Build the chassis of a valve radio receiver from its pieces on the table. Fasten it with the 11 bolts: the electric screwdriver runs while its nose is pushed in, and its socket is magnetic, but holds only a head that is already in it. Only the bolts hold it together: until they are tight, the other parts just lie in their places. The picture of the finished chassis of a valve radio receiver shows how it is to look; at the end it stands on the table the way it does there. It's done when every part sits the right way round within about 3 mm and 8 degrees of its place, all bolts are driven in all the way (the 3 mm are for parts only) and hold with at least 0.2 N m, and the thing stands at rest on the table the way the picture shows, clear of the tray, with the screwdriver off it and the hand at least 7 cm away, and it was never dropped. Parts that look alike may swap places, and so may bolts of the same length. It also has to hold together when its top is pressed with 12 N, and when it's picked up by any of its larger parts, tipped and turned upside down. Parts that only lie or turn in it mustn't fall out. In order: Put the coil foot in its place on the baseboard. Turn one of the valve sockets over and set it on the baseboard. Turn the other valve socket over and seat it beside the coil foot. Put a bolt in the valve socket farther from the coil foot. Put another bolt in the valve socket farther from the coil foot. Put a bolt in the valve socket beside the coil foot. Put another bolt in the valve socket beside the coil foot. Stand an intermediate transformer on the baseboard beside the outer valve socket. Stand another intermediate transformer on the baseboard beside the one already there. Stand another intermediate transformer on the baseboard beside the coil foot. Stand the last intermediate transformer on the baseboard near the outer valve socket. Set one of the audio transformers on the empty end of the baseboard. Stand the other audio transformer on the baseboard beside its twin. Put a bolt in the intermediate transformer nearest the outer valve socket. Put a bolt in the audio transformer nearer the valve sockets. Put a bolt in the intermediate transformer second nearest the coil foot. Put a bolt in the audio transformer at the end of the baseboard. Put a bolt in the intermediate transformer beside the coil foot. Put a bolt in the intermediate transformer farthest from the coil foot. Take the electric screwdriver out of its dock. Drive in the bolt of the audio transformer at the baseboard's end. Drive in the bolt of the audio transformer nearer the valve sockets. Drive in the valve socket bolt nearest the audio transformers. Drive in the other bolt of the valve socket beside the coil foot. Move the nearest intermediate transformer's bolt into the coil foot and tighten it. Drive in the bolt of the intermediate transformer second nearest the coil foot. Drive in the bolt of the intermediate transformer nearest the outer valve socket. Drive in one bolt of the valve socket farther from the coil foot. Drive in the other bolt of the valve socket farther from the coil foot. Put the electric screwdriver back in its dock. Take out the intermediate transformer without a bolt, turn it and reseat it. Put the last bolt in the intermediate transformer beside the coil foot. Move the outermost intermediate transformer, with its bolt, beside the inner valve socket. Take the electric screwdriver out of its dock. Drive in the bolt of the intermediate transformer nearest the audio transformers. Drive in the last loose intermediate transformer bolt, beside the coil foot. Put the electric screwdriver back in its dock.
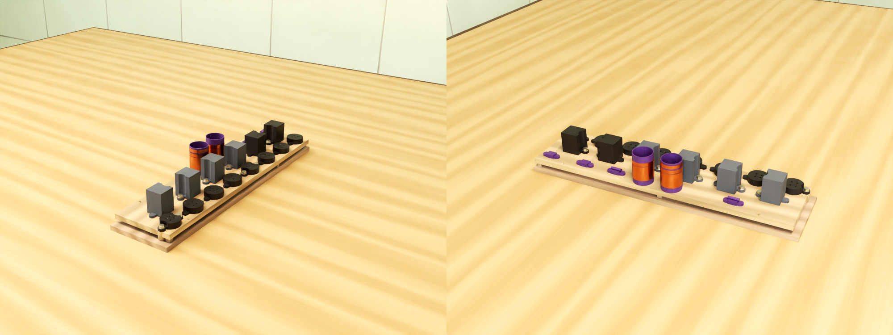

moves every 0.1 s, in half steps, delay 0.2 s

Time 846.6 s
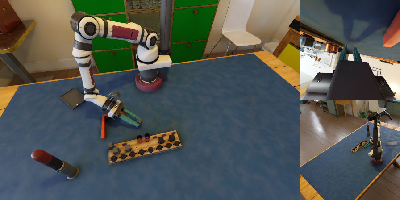C550 R485647339581552472527509596019

R500514500507506496500
R500516500
R499512498500500500500
hold
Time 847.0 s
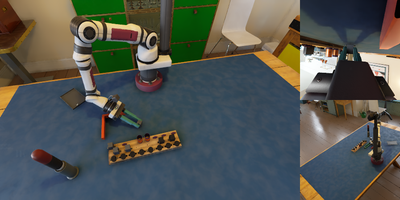C550 R485649339581550470534500594019

hold
hold
R500502500
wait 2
R500502500500500500515
R500502500500500500514
hold
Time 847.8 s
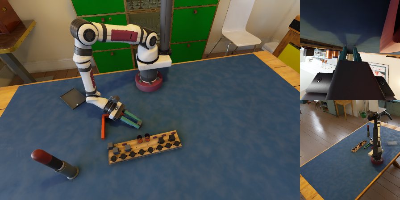C550 R485650339582550470534500594019

hold
hold
R494486502
R485470507
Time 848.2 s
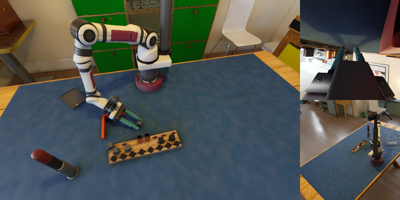C550 R485650339582549470534500594033

R482464507501500504500
R484466506503500510500
R491476502507500518500
R500488500512498527500
